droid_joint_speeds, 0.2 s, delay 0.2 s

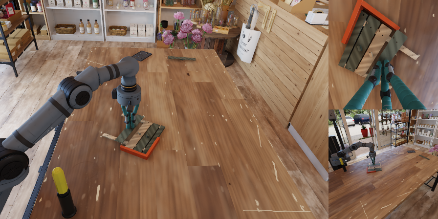R joints -30 -13 57 38 -32 103 -125, 558 419 48, 0 1 -100, -69 -73 0, 10. Torso joints 584. Base. Camera 593 -464 802, 11 79 -60, 99 -9 6

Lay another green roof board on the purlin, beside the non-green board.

[-0.04, 0.07, 0.09, -0.10, -0.01, 0.05, -0.05, 0.94, 0.000, 0.000, 0.000, 0.00]
